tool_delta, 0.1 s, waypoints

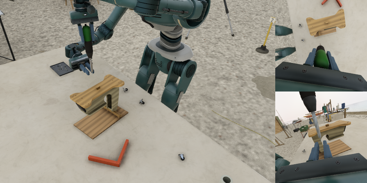R -238 624 1008, 60 13 -79, -79 1 -61, 15. L -221 437 982, 6 99 -13, -92 0 -38, 34. Base. Camera 800, 0 60 80, 100 0 0

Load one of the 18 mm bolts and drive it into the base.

R493500480500500501500 L515492482500499500466 B500500500
